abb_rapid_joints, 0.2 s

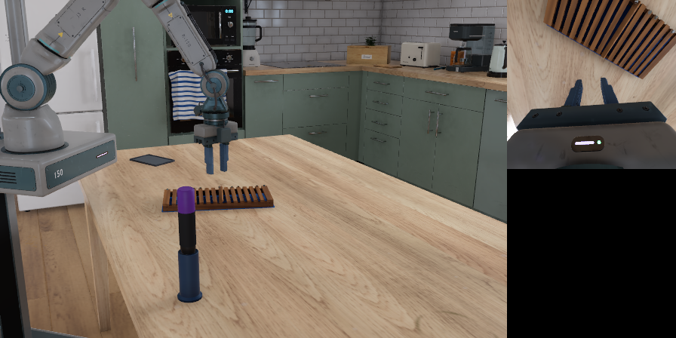R joints -21 37 -4 112 4 31 49, 508 145 132, 0 -1 -100, 55 83 0, 34. Torso joints 565. Base. Camera 990 -1156 513, -27 93 -27, 96 28 0
MoveAbsJ [-21.3,37.0,-3.9,112.1,3.6,31.1,48.7], vmax, fine, tool0;
g_MoveTo 34.4;
Set_torso [564.8];
Set_base [0.0,0.0,0.0];

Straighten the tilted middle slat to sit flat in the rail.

MoveAbsJ [-28.6,40.7,-7.3,111.3,9.5,28.3,63.8], vmax, fine, tool0;
